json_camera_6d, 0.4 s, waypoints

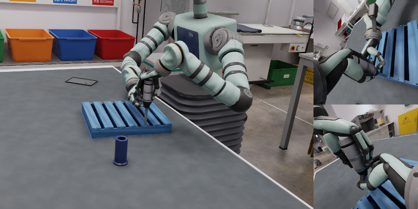R -37 5 1281, 68 63 -37, -61 22 -76, 14, tips 15 21 90, 14 57 92, 5 38 53. L -35 -32 1269, -9 93 35, 92 21 -33, 26, tips 12 -18 104, 20 -56 105, 6 -57 106. Base. Camera 567, 9 -93 -35
{"right": {"position": [-0.037, 0.005, 1.281], "rotation": [0.398, -0.744, -0.537, -0.611, 0.221, -0.760], "gripper": 0.014, "thumb": [0.015, 0.021, 0.090], "index": [0.014, 0.057, 0.092], "middle": [0.005, 0.038, 0.053]}, "left": {"position": [-0.035, -0.032, 1.269], "rotation": [0.385, -0.290, 0.876, 0.918, 0.214, -0.333], "gripper": 0.026, "thumb": [0.012, -0.018, 0.104], "index": [0.020, -0.056, 0.105], "middle": [0.006, -0.057, 0.106]}, "base": [0.000, 0.000, 0.000]}

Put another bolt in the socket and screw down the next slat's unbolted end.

{"right": {"position": [-0.072, -0.023, 1.315], "rotation": [0.393, -0.706, -0.589, -0.649, 0.240, -0.722], "gripper": 0.028, "thumb": [0.013, 0.011, 0.090], "index": [0.013, 0.067, 0.092], "middle": [0.005, 0.037, 0.060]}, "left": {"position": [-0.027, -0.026, 1.262], "rotation": [0.387, -0.306, 0.870, 0.908, 0.290, -0.302], "gripper": 0.011, "thumb": [0.013, -0.042, 0.097], "index": [0.018, -0.042, 0.101], "middle": [0.005, -0.045, 0.101]}, "base": [0.000, 0.000, 0.000]}
